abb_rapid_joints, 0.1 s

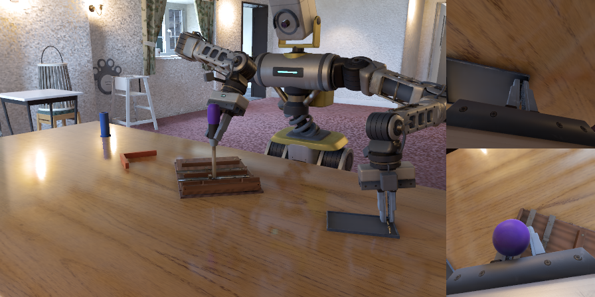R joints 108 9 -105 91 75 -79 96, 521 -1 918, 52 -10 -85, -19 -98 0, 29. L joints 61 64 -66 83 73 -92 42, 452 448 778, -5 12 -99, -43 89 13, 6. Torso joints 313. Base. Camera 1312 636 1151, -77 -59 -26, -61 79 0
T_ROB_R: MoveAbsJ [107.7,9.4,-105.4,91.3,75.2,-79.0,95.6], vmax, fine, tool0;
T_ROB_R: g_MoveTo 29.0;
T_ROB_L: MoveAbsJ [61.5,64.4,-65.7,82.7,72.5,-91.8,42.0], vmax, fine, tool0;
T_ROB_L: g_MoveTo 6.1;
Set_torso [312.6];
Set_base [0.0,0.0,0.0];

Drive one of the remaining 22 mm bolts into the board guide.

T_ROB_R: MoveAbsJ [107.5,9.2,-105.6,91.4,75.0,-78.9,95.9], vmax, fine, tool0;
T_ROB_R: g_MoveTo 0.0;
T_ROB_L: MoveAbsJ [61.6,64.1,-65.7,82.2,72.5,-91.8,41.8], vmax, fine, tool0;
T_ROB_L: g_MoveTo 3.6;
